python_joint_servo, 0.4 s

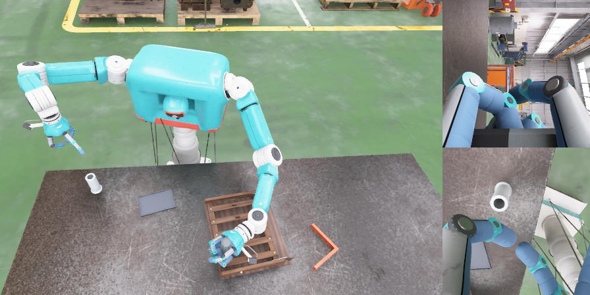R joints 83 76 -54 105 -76 104 72, 440 -327 269, 1 1 -100, -93 37 -1, 6, tips 0 -10 111, 96 0 109, 0 9 111, -96 0 109. L joints 48 40 -23 56 -46 32 -39, 730 288 181, 78 -63 0, 45 55 70, 0, tips 0 -1 113, 5 0 76, 0 -10 75, -8 0 75. Torso joints 371. Base. Camera 1047 340 1105, -65 -8 -76, -18 98 4
right.servo_j([1.441, 1.322, -0.943, 1.826, -1.328, 1.824, 1.256])
right.gripper.move(0.006)
right.move_thumb(0.000, -0.010, 0.111)
right.move_index(0.096, 0.000, 0.109)
right.move_middle(0.000, 0.009, 0.111)
right.move_ring(-0.096, 0.000, 0.109)
left.servo_j([0.841, 0.690, -0.400, 0.975, -0.808, 0.559, -0.675])
left.gripper.move(0.000)
left.move_thumb(0.000, -0.001, 0.113)
left.move_index(0.005, 0.000, 0.076)
left.move_middle(0.000, -0.010, 0.075)
left.move_ring(-0.008, 0.000, 0.075)
torso.move(0.371)
base.move(0.000, 0.000, 0.000)

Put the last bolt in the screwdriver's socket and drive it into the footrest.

right.servo_j([1.442, 1.320, -0.944, 1.823, -1.328, 1.825, 1.255])
right.move_thumb(0.000, -0.009, 0.111)
right.move_middle(0.000, 0.010, 0.111)
left.servo_j([0.836, 0.677, -0.387, 0.959, -0.802, 0.576, -0.700])
left.move_thumb(0.004, -0.001, 0.113)
left.move_index(0.020, -0.003, 0.017)
left.move_middle(0.005, -0.022, 0.018)
left.move_ring(-0.021, -0.005, 0.017)
